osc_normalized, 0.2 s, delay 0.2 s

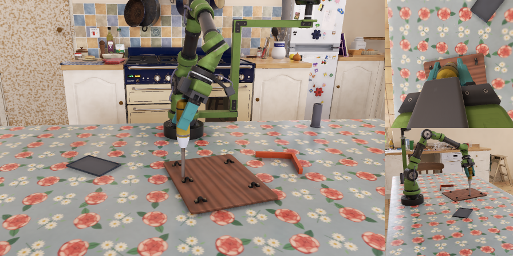R 452 -38 188, 12 -43 -90, -98 -22 -3, 41. Camera 1259 -83 433, -95 9 -31, 9 100 1

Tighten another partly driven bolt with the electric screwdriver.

[0.000, 0.000, -0.024, 0.000, 0.000, 0.000, 0.97]
